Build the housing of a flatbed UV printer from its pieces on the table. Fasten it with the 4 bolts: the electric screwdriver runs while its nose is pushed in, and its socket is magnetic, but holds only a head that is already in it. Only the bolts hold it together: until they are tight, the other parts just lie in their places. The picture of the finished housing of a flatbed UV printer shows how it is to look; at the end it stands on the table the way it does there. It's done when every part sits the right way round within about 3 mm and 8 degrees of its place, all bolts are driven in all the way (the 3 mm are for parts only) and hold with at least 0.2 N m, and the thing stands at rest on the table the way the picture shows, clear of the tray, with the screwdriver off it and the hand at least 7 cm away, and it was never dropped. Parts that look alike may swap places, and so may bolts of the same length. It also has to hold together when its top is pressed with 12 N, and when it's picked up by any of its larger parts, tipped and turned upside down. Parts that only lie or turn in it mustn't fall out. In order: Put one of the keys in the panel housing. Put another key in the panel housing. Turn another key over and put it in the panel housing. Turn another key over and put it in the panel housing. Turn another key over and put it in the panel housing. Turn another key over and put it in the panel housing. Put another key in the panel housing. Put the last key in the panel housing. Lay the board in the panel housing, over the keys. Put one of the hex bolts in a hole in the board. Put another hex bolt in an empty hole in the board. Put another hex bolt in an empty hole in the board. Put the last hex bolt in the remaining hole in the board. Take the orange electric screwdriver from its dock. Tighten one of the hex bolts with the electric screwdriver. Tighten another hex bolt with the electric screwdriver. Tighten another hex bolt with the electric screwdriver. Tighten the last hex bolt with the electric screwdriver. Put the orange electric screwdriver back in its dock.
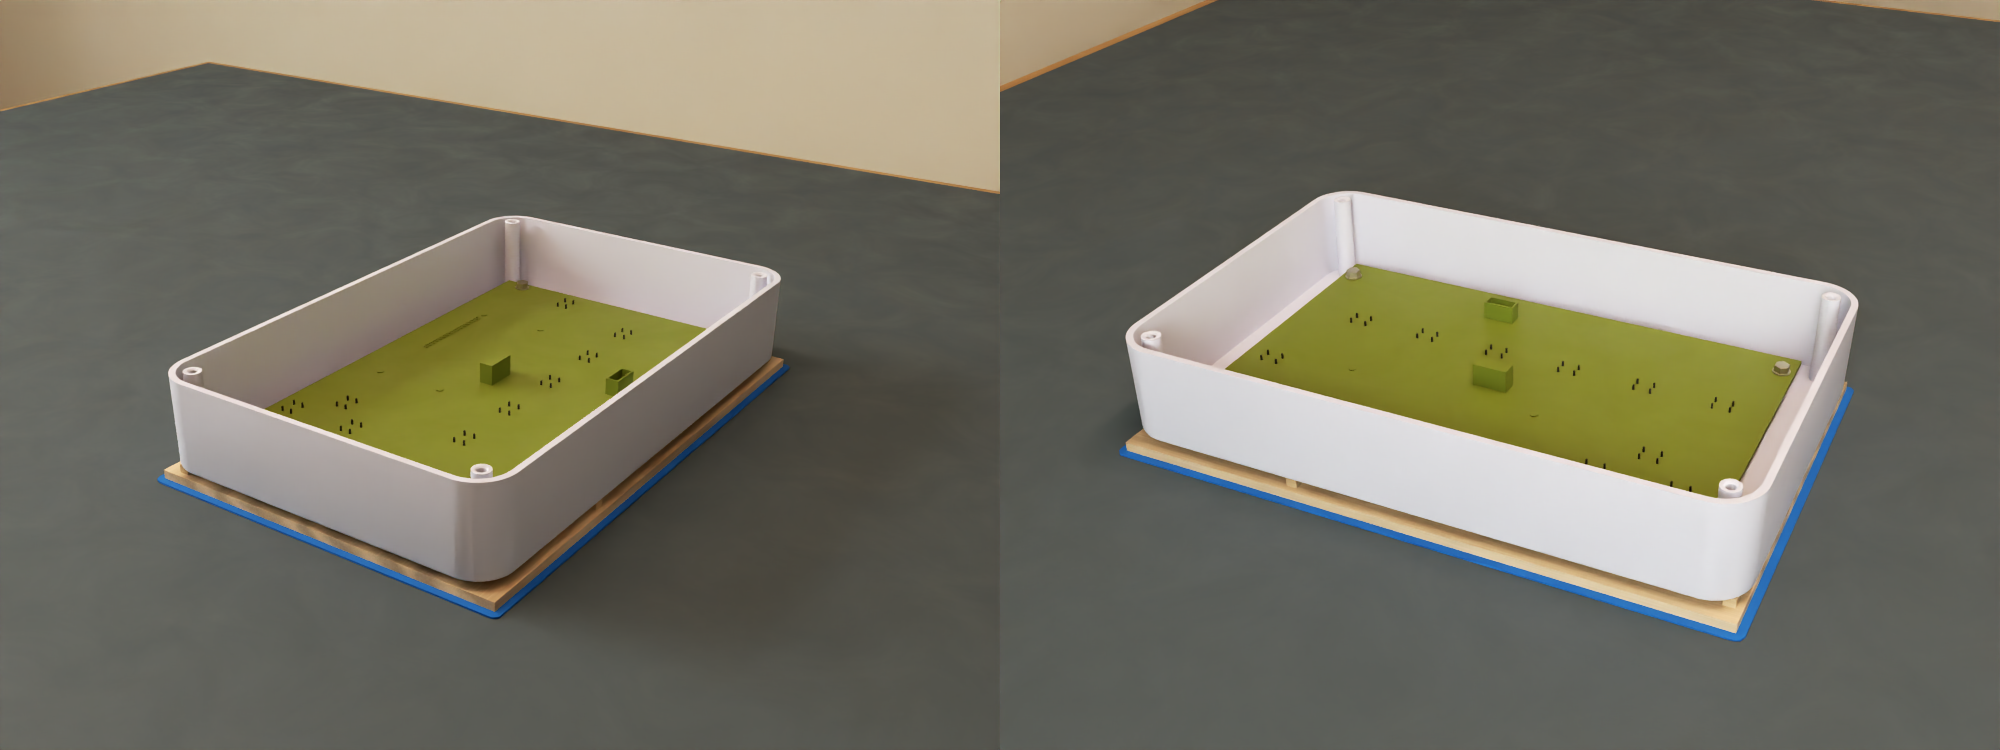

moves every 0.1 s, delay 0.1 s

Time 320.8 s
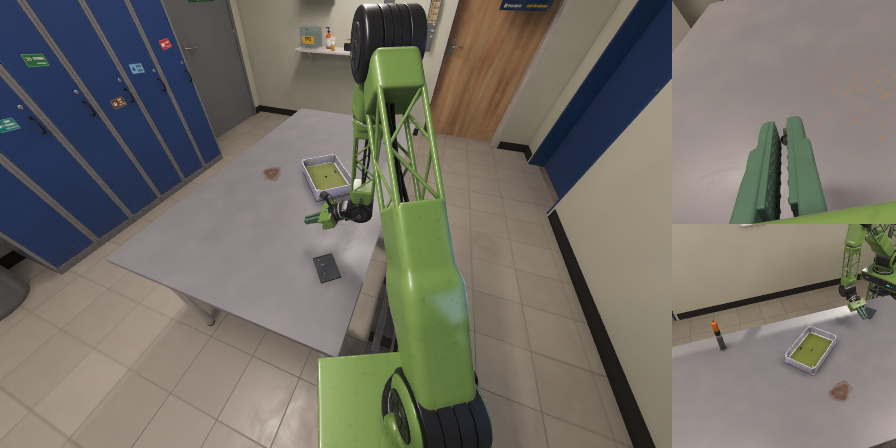C545 R467658412411544516517499599008e524515390 E496546

R494502526499486491500
R493502529500485490500
R494503531501485490500
R494502532502484489500
R494502531502484489500
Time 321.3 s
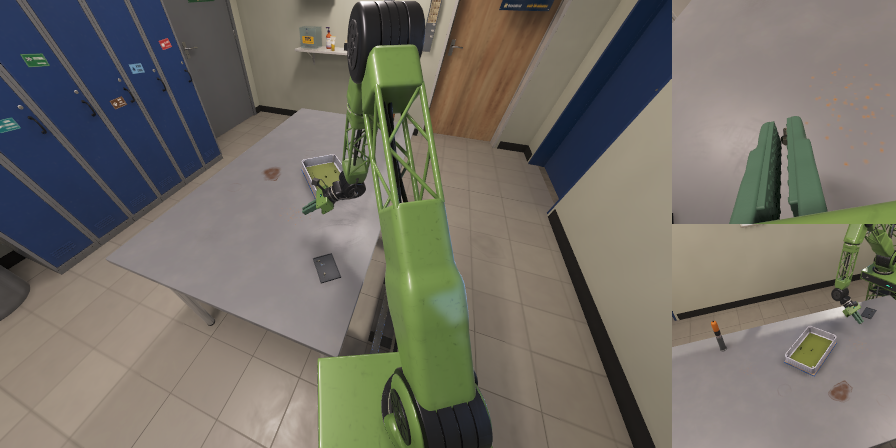C545 R463659426418557493491499600008e522515389 E496546

R494502530502484490500
R496502530503484490500
R496502531504484490500
R495501531504484491500
R496502533505484491500
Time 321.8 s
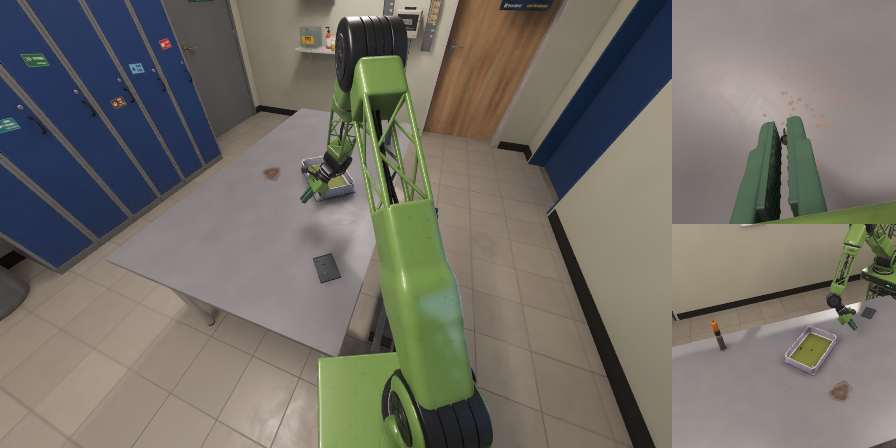C545 R461659442436572474461500592008e516520393 E496546

R498501532505484491500
R497501532506485491500
R498501532507484492500
R498501532507484492500
R499500532507484493500
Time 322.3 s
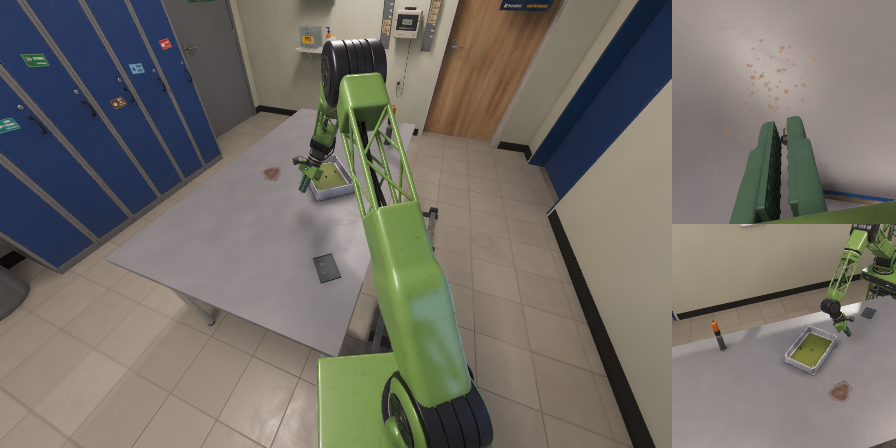C545 R459660459458584465436500577008e509530398 E496546

R498501532507484493500
R499501533508484493500
R500502533509484494500
R501501533509484495500
R501501533509484495500
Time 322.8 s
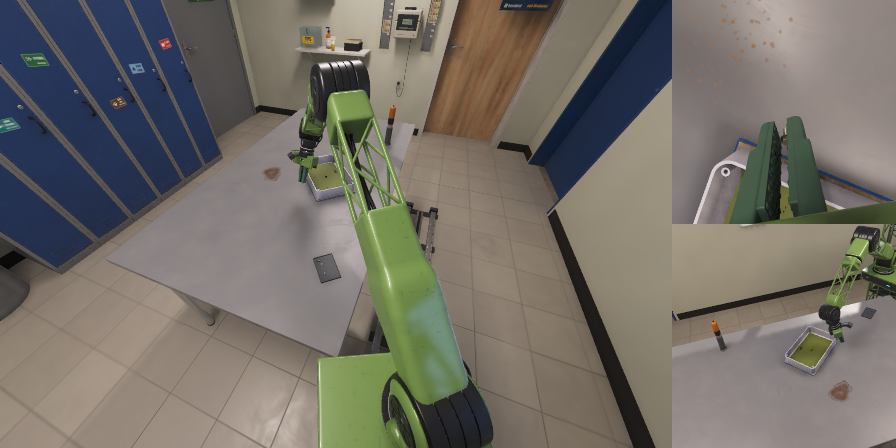C545 R459660476479592468416500554008e502540403 E496546

R500502534509484495500
R499501534510484496500
R500502534510484497500
R501501534510483497500
R502502536511483498500
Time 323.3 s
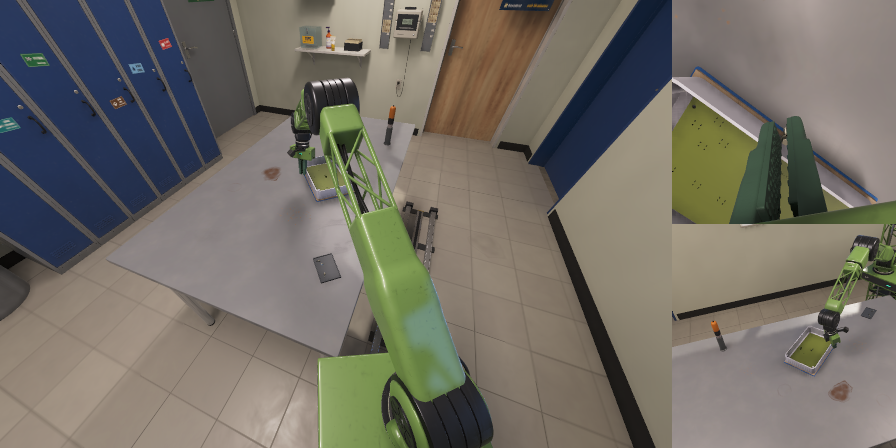C545 R459661494494598480404500527008e497550408 E496546

R501502536511484498500
R502500536511484499500
R501502536510484500500
R502502537511484501500
R503502537511484501500
